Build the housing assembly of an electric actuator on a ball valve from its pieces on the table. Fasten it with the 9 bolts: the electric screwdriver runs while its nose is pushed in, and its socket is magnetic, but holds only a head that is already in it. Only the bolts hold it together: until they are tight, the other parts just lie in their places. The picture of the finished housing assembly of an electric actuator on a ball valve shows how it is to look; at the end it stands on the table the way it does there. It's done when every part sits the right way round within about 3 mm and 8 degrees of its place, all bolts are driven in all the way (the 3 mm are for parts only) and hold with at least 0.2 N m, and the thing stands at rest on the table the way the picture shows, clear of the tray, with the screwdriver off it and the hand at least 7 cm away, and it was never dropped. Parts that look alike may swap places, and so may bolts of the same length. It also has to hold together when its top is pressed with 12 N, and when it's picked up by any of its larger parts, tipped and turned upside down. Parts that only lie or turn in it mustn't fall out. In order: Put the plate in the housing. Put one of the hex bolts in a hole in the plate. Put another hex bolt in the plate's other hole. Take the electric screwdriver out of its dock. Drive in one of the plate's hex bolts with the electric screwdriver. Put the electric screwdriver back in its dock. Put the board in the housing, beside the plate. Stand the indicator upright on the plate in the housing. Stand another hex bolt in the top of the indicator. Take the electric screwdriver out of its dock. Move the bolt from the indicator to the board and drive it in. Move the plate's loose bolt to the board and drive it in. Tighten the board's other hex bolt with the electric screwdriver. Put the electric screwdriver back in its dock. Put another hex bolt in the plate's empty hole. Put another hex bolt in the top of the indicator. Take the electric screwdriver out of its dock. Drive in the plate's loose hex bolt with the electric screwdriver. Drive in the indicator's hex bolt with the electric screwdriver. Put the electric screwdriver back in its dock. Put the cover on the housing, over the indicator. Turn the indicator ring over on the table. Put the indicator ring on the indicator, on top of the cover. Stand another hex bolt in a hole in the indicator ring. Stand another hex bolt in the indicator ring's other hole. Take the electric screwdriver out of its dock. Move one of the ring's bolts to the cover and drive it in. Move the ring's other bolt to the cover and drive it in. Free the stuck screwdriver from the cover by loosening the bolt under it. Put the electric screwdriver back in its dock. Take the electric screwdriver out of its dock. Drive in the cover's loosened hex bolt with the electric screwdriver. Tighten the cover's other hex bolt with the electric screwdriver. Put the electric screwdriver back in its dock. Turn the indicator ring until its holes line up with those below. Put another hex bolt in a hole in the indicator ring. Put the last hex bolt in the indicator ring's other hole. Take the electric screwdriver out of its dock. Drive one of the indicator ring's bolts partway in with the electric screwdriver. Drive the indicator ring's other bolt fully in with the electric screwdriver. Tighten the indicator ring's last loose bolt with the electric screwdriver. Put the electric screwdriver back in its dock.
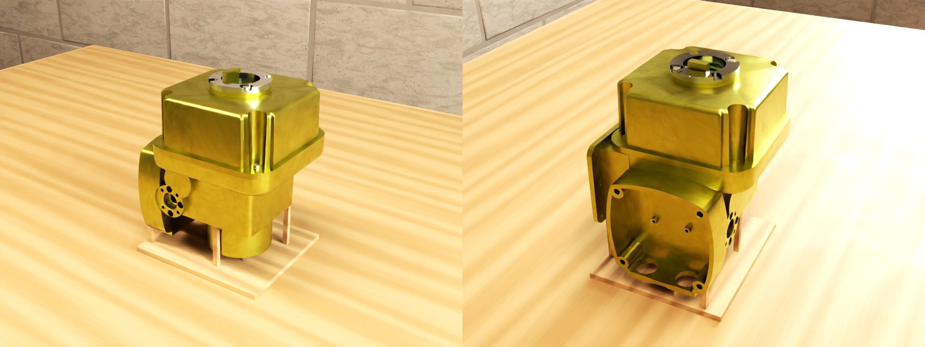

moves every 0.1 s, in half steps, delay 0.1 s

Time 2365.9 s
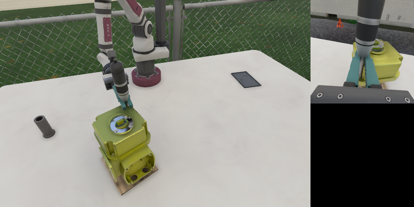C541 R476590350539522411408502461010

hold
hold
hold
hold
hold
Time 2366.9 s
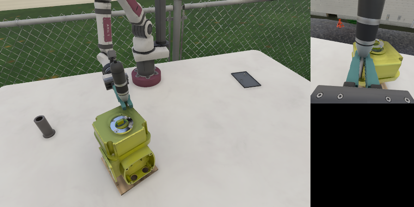C541 R476590350539523411408502460010

hold
hold
hold
hold
hold
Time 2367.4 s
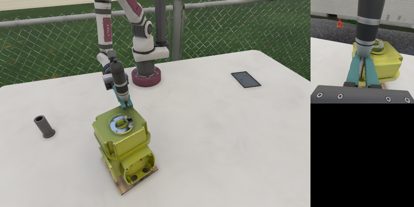C541 R476590350539522411408502461010

hold
hold
hold
hold
hold
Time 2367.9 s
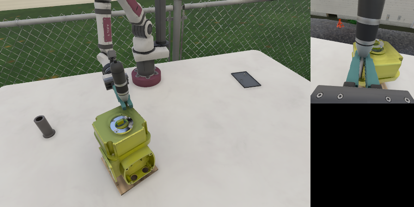C541 R476590350539522411408502460010

R504512498508500507500
R504512498508502507500
R504512498508504507500
R504512498508504507500
R504512498508504507500
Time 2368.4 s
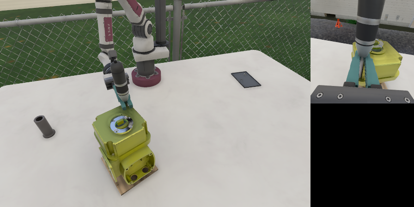C541 R476590350537523410407502463010

hold
hold
hold
hold
hold
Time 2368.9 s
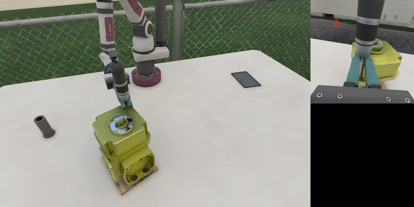C541 R476590350535522409407501464010

hold
hold
hold
hold
hold
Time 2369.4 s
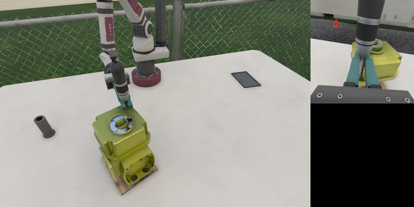C541 R476590350535523409407502464010

hold
hold
hold
R504512498508500507500
R504512498508502507500
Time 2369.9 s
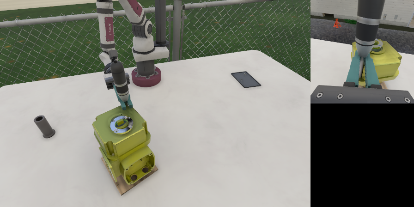C541 R476590350535523409407502464010

R505512497508504507500
hold
R505512497510504506500
R504512498
R504512498510504506500
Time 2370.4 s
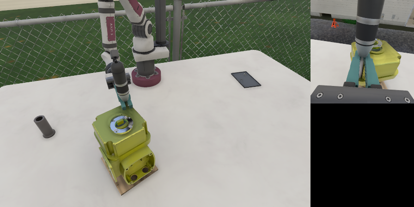C541 R476590350532523408405502468010

hold
hold
hold
hold
hold
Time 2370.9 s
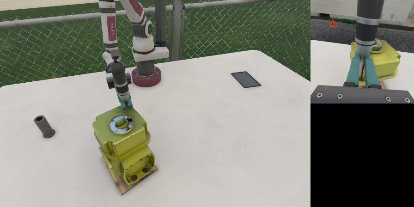C541 R476590350531523408405502469010

hold
hold
R506512499508498507500
hold
hold
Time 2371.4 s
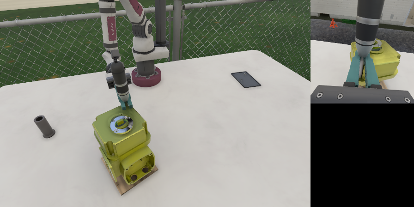C541 R476590350531523408405501469010

hold
hold
hold
hold
R505512497510500506500
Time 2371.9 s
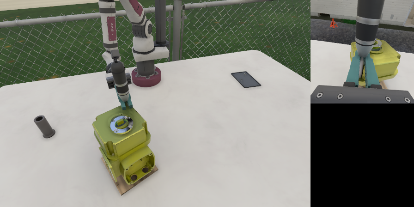C541 R476590350531523408405501469010

R506512499509502504500
R506512499507504505500
R506512499508504507500
R506512499510504506500
hold
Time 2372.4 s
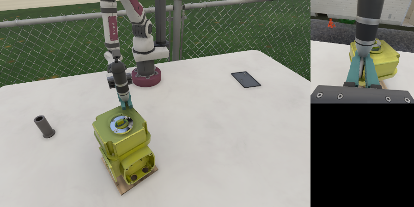C541 R476590350528523407404501472009

R504512500509502504500
hold
R506512499
hold
hold
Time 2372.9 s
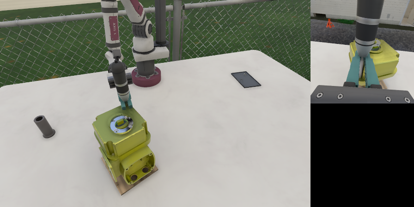C541 R475590350527523406404502473009

hold
hold
hold
hold
hold
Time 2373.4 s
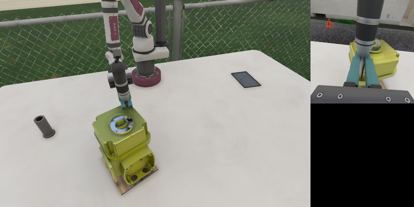C541 R475590350526523406404502473009

hold
hold
hold
hold
hold
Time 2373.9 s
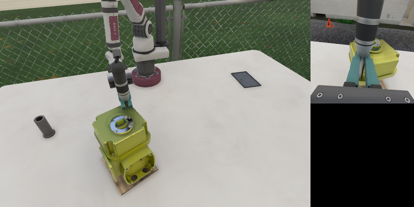C541 R475590350526523406404502473009

hold
hold
hold
hold
hold
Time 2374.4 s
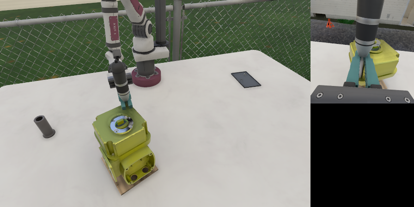C541 R475590350527523406404502473009

hold
hold
hold
hold
hold
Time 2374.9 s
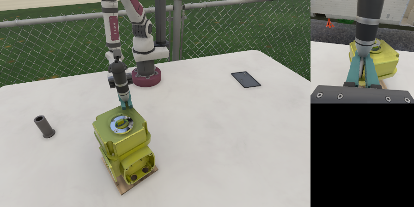C541 R476590350526523406404502473009

hold
hold
hold
hold
hold
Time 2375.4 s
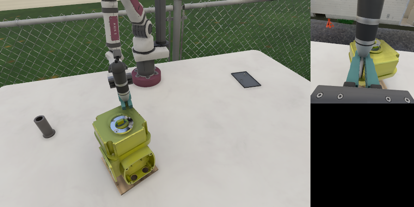C541 R476590350527523406404502473009

hold
hold
hold
hold
hold
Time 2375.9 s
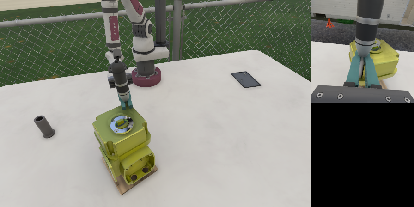C541 R476590350527523406404502473009

hold
hold
hold
hold
hold
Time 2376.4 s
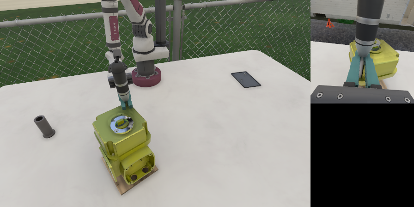C541 R476590350527523406404502473009

hold
hold
hold
hold
hold
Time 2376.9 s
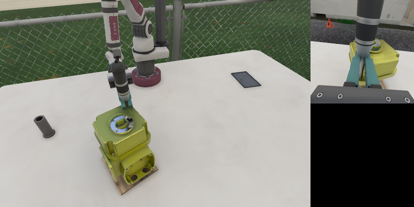C541 R476590350527523406404502473009

hold
hold
hold
hold
hold
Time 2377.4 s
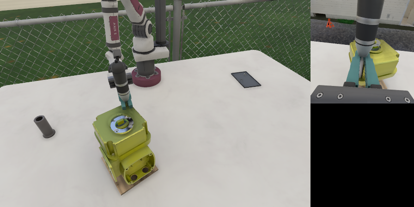C541 R476590350527523406404502473009

hold
hold
hold
R505510497510498506500
hold
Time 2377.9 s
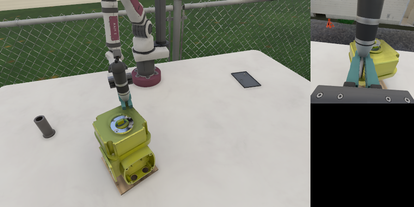C541 R476590350527523406404502473009

hold
hold
R505510497510500506500
hold
hold
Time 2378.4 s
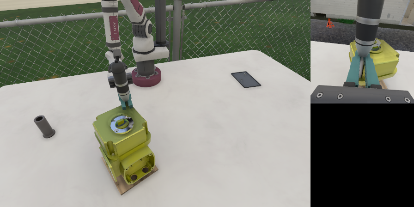C541 R476590350527523406404502473009

hold
hold
hold
R505510497510498506500
hold
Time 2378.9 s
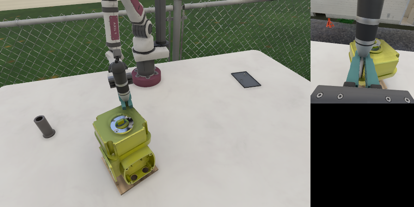C541 R476590350527524407404502473009

hold
hold
hold
hold
hold
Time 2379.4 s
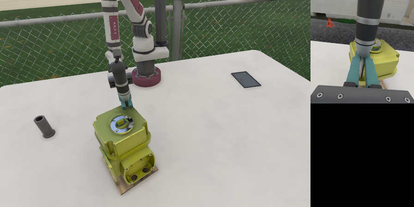C541 R476590350527524407404502473009

hold
R505510497512500505500
R505510497511500503500
R504512498512498501500
R504512498512498501500
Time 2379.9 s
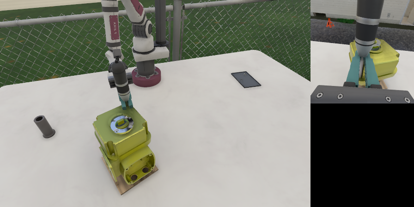C541 R476590350527523407404503473009

R504510498512500501500
R504510498513500500500
hold
hold
hold
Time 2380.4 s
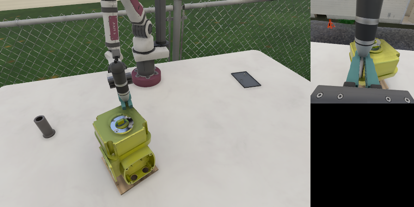C541 R476590350528523407404504473009

hold
hold
hold
hold
hold
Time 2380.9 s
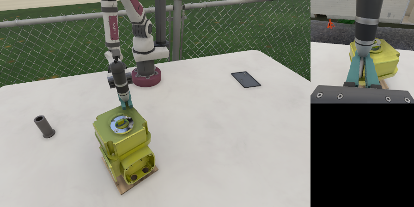C541 R476590350528523407404504473009

hold
hold
hold
hold
R505510497510498506500
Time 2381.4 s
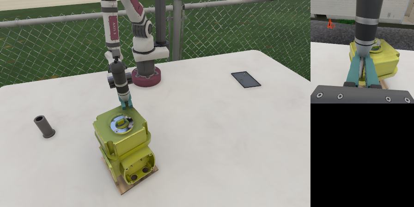C541 R476590350528523407404504473009

R504510498510500510500
R504510498508500511500
R504510498508498511500
R504510498508498514500
R504510498508498514500
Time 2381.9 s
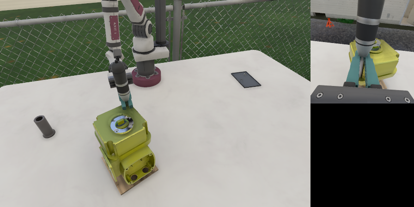C541 R476590350526523406404500473010

hold
hold
hold
hold
hold
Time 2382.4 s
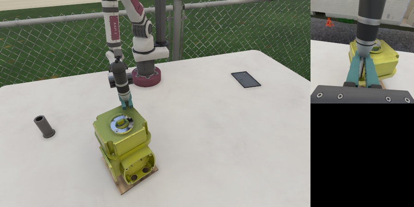C541 R476590350526523406404500473010

hold
R503510496510500510500
hold
hold
hold
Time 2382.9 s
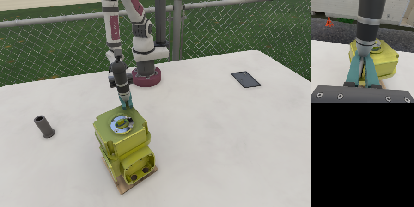C541 R476590350526523406404499473010

hold
hold
hold
R504510498510498506500
R503510496511498503500
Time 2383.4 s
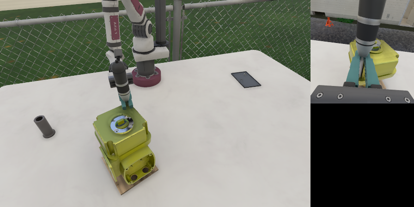C541 R476590350526523406404500473010

R503510496512498501500
R504510498513500500500
R504510498512500498500
hold
hold
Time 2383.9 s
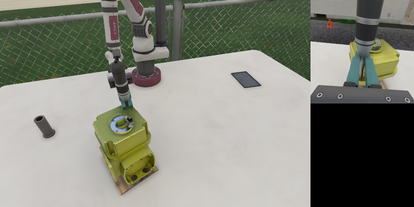C541 R476590350527523407404504473009

hold
hold
hold
hold
hold
